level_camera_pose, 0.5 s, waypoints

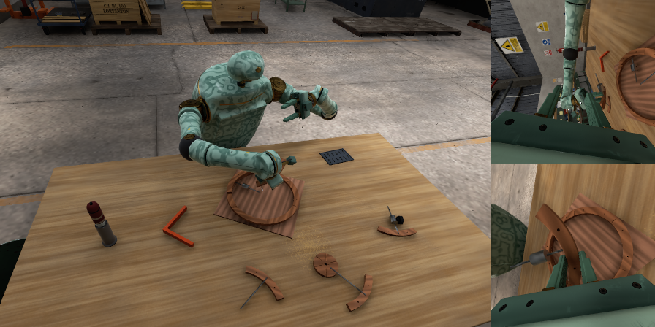R 134 702 713, 18 82 55, 58 37 -73, 23. L 198 559 946, -76 10 -64, 28 94 -19, 46. Base. Camera 1631, 4 66 75, 100 -6 0
R534676428518582555558537427023 L549640486424510436528594481046 B500500500

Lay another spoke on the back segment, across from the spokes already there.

R530690416507598517514516402000 L549640486423510436528594482046 B500500501
